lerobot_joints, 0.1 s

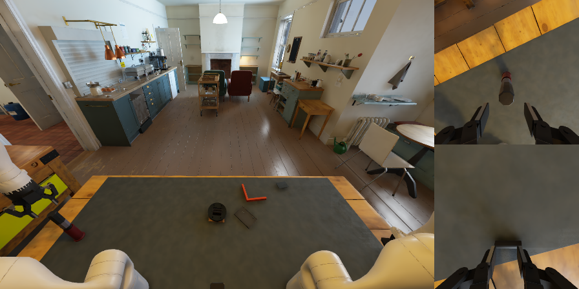R joints -90 44 -21 98 22 42 132, 173 -799 47, 0 0 -100, 96 -29 0, 35. L joints -104 52 -93 85 52 95 132, 271 731 276, 0 0 -100, 91 -42 0, 57. Camera -72 0 843, 82 0 -58, 0 -100 0
{"right_j1.pos": -89.9, "right_j2.pos": 44.4, "right_j3.pos": -20.7, "right_j4.pos": 97.5, "right_j5.pos": 21.5, "right_j6.pos": 42.1, "right_j7.pos": 131.8, "right_grip.pos": 41, "left_j1.pos": -103.9, "left_j2.pos": 52.1, "left_j3.pos": -92.6, "left_j4.pos": 84.5, "left_j5.pos": 52.4, "left_j6.pos": 95.3, "left_j7.pos": 131.5, "left_grip.pos": 66}

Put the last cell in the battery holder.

{"right_j1.pos": -90.2, "right_j2.pos": 45.5, "right_j3.pos": -20.5, "right_j4.pos": 96.4, "right_j5.pos": 21.6, "right_j6.pos": 42.2, "right_j7.pos": 132.0, "right_grip.pos": 41, "left_j1.pos": -103.9, "left_j2.pos": 52.1, "left_j3.pos": -92.6, "left_j4.pos": 84.5, "left_j5.pos": 52.4, "left_j6.pos": 95.3, "left_j7.pos": 131.5, "left_grip.pos": 66}
